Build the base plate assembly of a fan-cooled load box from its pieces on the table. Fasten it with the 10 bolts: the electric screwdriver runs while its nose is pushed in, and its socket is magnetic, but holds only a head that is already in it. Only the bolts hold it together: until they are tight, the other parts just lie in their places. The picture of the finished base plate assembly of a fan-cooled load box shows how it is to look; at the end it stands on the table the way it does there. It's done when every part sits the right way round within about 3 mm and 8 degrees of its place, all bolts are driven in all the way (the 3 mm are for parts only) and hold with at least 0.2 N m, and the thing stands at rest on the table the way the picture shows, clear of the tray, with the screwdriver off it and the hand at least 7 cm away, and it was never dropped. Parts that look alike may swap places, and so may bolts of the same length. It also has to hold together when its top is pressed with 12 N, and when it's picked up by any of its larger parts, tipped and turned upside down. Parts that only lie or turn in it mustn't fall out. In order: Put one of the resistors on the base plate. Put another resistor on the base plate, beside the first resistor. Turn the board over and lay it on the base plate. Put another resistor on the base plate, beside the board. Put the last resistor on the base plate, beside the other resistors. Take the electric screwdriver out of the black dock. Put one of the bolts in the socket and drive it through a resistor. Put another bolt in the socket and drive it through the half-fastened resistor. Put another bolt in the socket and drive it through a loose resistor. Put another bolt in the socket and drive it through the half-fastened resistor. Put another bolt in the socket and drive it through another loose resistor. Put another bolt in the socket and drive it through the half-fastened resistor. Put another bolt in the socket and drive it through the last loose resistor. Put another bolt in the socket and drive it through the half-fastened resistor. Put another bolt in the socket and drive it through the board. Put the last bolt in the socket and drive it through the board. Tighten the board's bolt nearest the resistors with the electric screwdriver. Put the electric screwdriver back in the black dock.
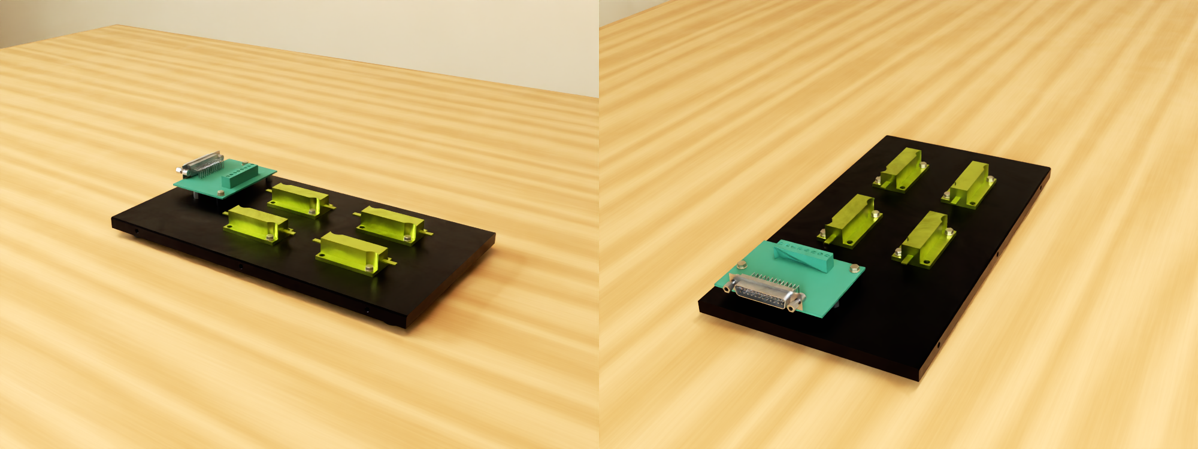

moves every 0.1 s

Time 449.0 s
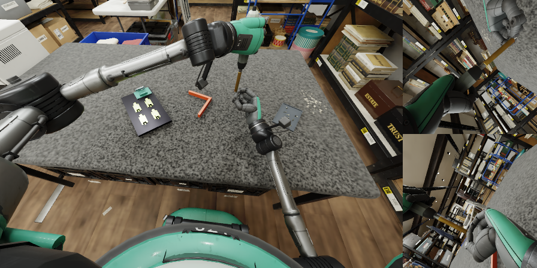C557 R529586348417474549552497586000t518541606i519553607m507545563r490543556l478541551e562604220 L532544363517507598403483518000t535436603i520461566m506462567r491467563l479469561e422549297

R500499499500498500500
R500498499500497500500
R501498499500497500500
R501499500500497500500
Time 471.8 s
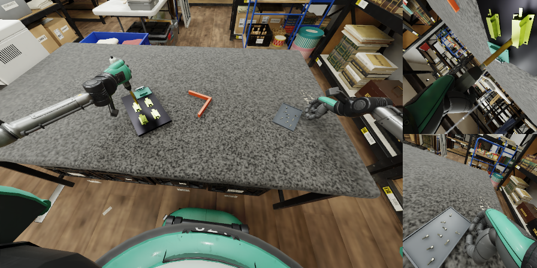C557 R616622352470595511535500594001t517535606i518559608m506544574r490540566l479539560e618563240 L409583384436508576424484438000t534436603i520461566m505462567r491467563l479469561e383555260

Ll499493486
hold
hold
Ll499492487
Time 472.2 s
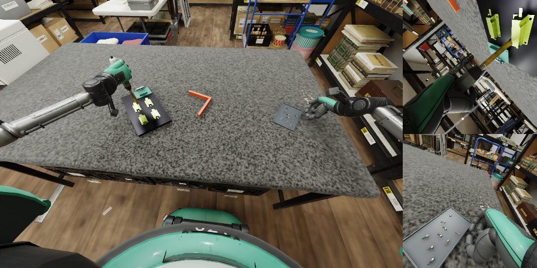C557 R616622352470595511535500594001t517535606i518559608m506544574r490540566l479539560e618563240 L409583384436509576423484438000t534436603i520461566m505462567r491467563l479469561e383555260

hold
hold
L499504500
L499505500m500493492l500492487
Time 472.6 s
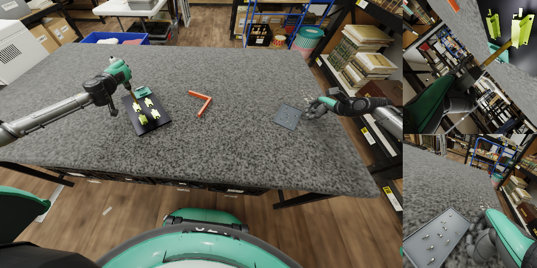C557 R616622352470595511535500594001t517535606i518559608m506544574r490540566l479539560e618563240 L409583384436509576423484438000t534436603i520461566m505462567r491467563l479469561e383555260

hold
hold
hold
hold
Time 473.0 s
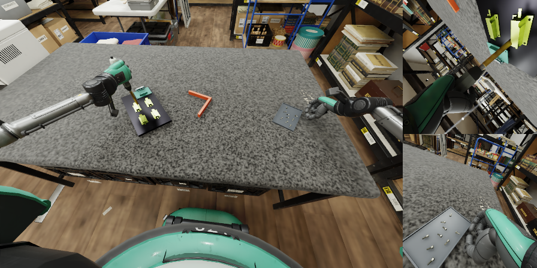C557 R616622352470595511535500594001t517535606i518559608m506544574r490540566l479539560e618563240 L409583384436509576423484438000t534436603i520461566m505462567r491467563l479469561e383555260

hold
L499504500
L499505500
hold
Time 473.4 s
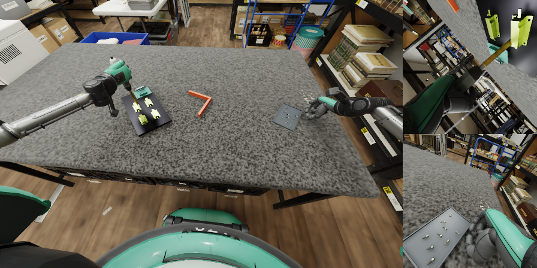C557 R616622352470595511535500594001t517535606i518559608m506544574r490540566l479539560e618563240 L409583384436509576423484438000t534436603i520461566m505462567r491467563l479469561e383555260

Lm501493492
L500505501
Lr499492490
L499505500l499492488
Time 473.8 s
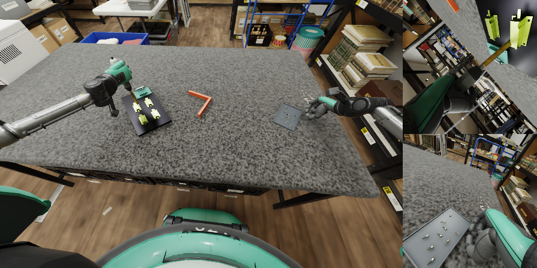C557 R616621352470595511535500594001t517535606i518559608m506544574r490540566l479539560e618563240 L409584384436509576424484438000t534436603i520461566m506462567r491467563l479469561e383555260

L499505500
Lm500493492
hold
L499505500
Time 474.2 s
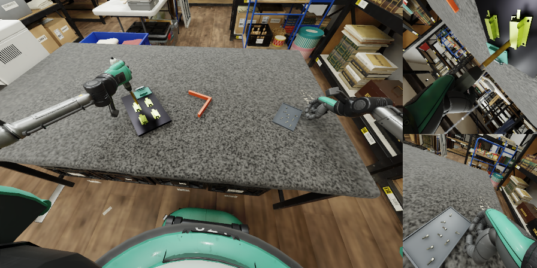C557 R616622352470595511535500594001t517535606i518559608m506544574r490540566l479539560e618563240 L409584384436509576423484438000t534436603i520461566m506462567r491467563l479469561e383555260

Lm499493492
hold
L500505500
Ll500492488
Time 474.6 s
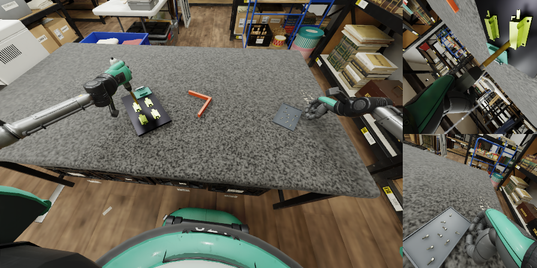C557 R616622352470595511535500594001t517535606i518559608m506544574r490540566l479539560e618563240 L409584384436509576423484438000t534436603i520461566m505462567r491467563l479469561e383555260

hold
L499506500
hold
hold
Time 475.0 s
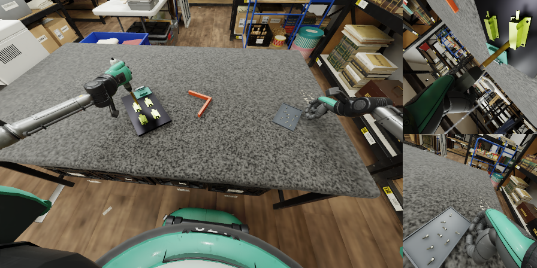C557 R616621352470595511535500594001t517535606i518559608m506544574r490540566l479539560e618563240 L409584384436509576423484438000t534436603i520461566m505462567r491467563l479469561e383556260

hold
hold
hold
hold
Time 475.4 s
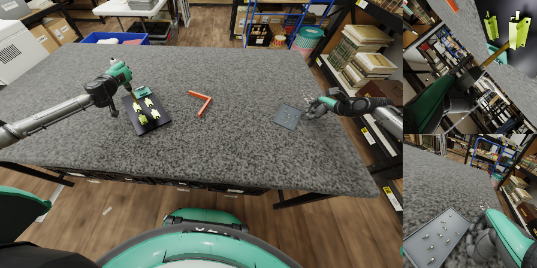C557 R616621352470595511535500594001t517535606i518559608m506544574r490540566l479539560e618563240 L409584384436509576423484438000t534436603i520461566m505462567r491467563l479469561e383556260

L500506500m500493491
hold
hold
hold
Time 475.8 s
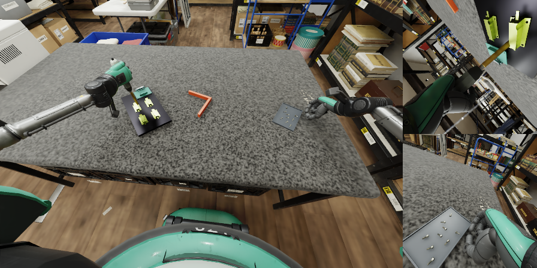C556 R617617355470595511535500594001t517535606i518559608m506544574r490540566l479539560e618559244 L409580388436509576424484438000t534436603i520461566m505462566r491467563l479469561e383551264

hold
hold
Lm501493492
Lr500493489l499492488
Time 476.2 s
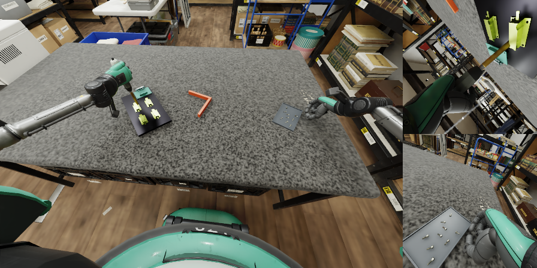C556 R617617355470595511535500594001t517535606i518559608m506544574r490540566l479539560e618559244 L410580388436509576423484438000t534436603i520461566m505462566r491467563l479469561e383551264

Li501492492
hold
Lm500493492
hold
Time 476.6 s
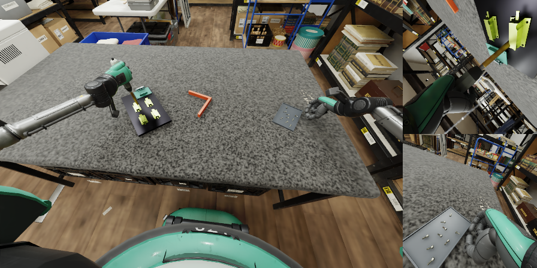C556 R617617355470595511535500594001t517535606i518559608m506544574r490540566l479539560e618559244 L410580388436509577423484438000t534436603i520461566m506462567r491467563l479469561e383551264

hold
hold
hold
Lm499493492
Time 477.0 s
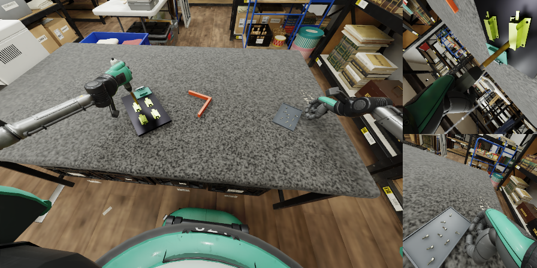C556 R617617355470595511535500594001t517535606i518559608m506544574r490540566l479539560e618559244 L410580388436509577423484438000t534436603i520461566m506462567r491467563l479469561e383551264

Li500492491
hold
hold
hold
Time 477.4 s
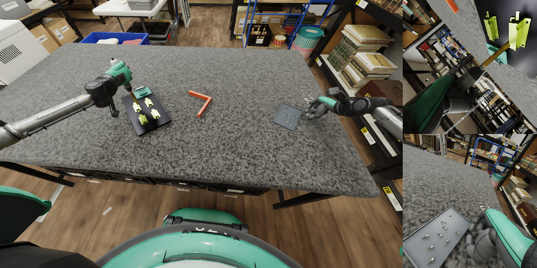C557 R616621352470595511535500594001t517535606i518559608m506544574r490540566l479539560e618563240 L409584384436509576424484438000t534436603i520461567m505462567r491467563l479469561e383556260

Li501492491l500492487
Lr499493489
L499506500
Lm500493491
hold
hold
Lm501493491
Li502492491
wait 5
Lm500493492
hold
hold
Li500492491l499492488
hold
Lm499493492
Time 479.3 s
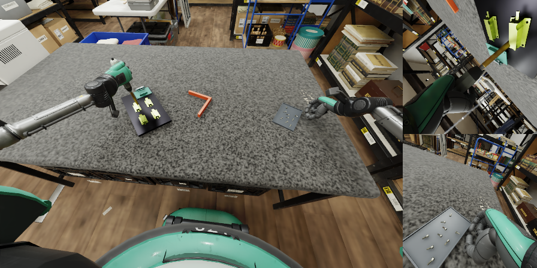C556 R617617355470595511535500594001t517535606i518559608m506544574r490540566l479539560e618559244 L409580388436509577423484438000t534436603i520461566m505462567r491467563l478469561e383551264

Lr500492490
hold
hold
Li501493490
hold
hold
Lm500493491
Ll500492487
Lr499493489
Lm501493491
hold
hold
hold
Li501492491
hold
hold
Lm500493492
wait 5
Lm499493492
hold
hold
hold
Ll499492488
hold
Li502492491
Lm500493492
hold
hold
Lm501493492
Li501492491
hold
hold
Ll500492487
hold
Li500492491
Lm500493491
Lr500492490
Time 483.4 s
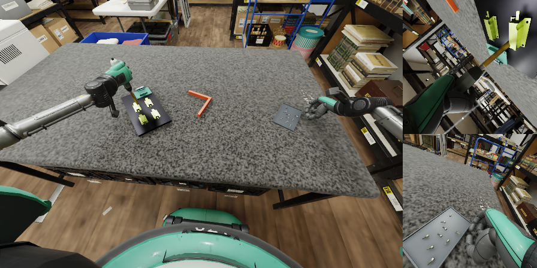C556 R617617355470595511535500594001t517535606i518559608m506544574r490540566l479539560e618559244 L409580388436509577423484438000t534436603i520461566m505462567r491467563l479469561e383551264

hold
Lm499493492
hold
hold
hold
Lr499493490
hold
Li501492491
Lm500493491l499492488
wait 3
R497501501500501500500 Lm501493491
R494502502500502500500
R489506503500503499500e499500502 Li502492491
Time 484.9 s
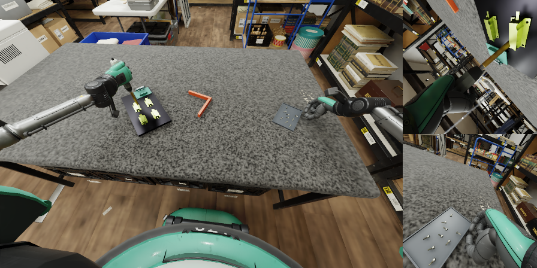C556 R616617356471595511537500593001t517535606i518559608m506544574r490540566l479539560e618559244 L409580388436509577423484438000t534436603i520461566m506462567r491467563l478469561e383551264

R485509505500504499500
R486510505500504500500
R489510504 Ll500492487
R495509503500501500500
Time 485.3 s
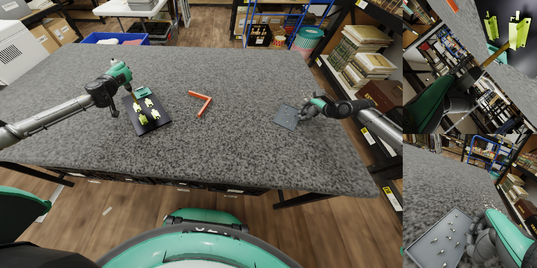C556 R611621357471595513541500591001t517535606i518559608m506544574r490540566l479539560e617561245 L409580388436509577423484438000t535436603i521461566m506462566r491467563l479469561e384551264

R498507502 Lm500493492
R499504501 Li501492491
hold
Lr499493489
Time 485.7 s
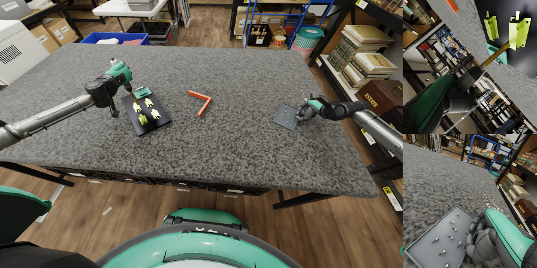C556 R611623357472595513541500591001t517535606i518559608m506544574r490540566l479539560e616562245 L409580388436509577423484438000t535436603i520461566m505462567r490467563l479469561e383551264

Li500492491m499493492
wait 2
R500501501 Ll499492487
hold
R500502501
hold
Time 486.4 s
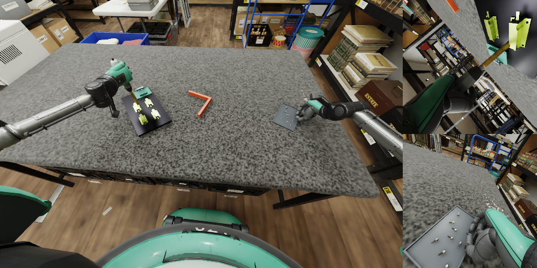C556 R611623358471595513541500591001t517535606i518559608m506544574r490540566l479539560e616562246 L409580388436509577423484438000t534436603i520461566m505462567r490467563l478469561e383551264

R500502500
Lm501493491
Li501492491
Rt500503499i500497499m500500499r500500499l500500499 Lr500492490
Rt500504498i500496498m500500497r500500497l500500497
Rt500504499l501500497
